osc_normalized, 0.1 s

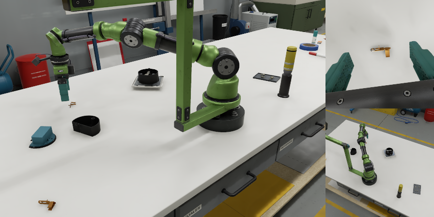R 485 364 822, 3 0 -100, 90 -44 2, 94. Camera -573 751 1269, 69 -58 -44, -65 -76 -2

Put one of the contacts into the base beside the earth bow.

[0.001, -0.002, -0.011, -0.004, 0.003, -0.029, -0.99]
